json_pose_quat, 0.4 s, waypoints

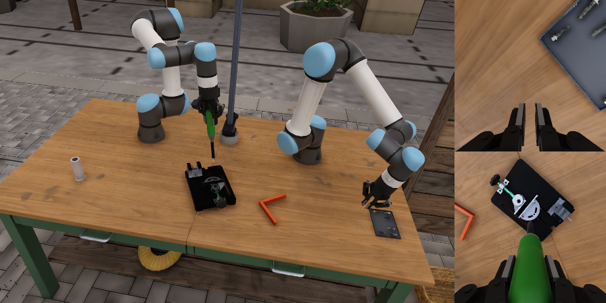R 361 -24 340, 4 8 -100, -39 -91 -9, 33. L 449 644 94, -12 -26 -96, 64 72 -27, 11. Camera 1505 226 1048, -79 -12 -60, -18 98 3
{"right": {"position": [0.361, -0.024, 0.340], "rotation": [0.045, -0.978, 0.202, -0.011], "gripper": 0.033}, "left": {"position": [0.449, 0.644, 0.094], "rotation": [0.009, -0.345, -0.928, 0.143], "gripper": 0.011}}

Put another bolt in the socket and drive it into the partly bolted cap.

{"right": {"position": [0.352, -0.075, 0.314], "rotation": [0.001, -0.976, 0.219, -0.002], "gripper": 0.024}, "left": {"position": [0.437, 0.713, 0.074], "rotation": [-0.009, -0.597, -0.801, 0.043]}}
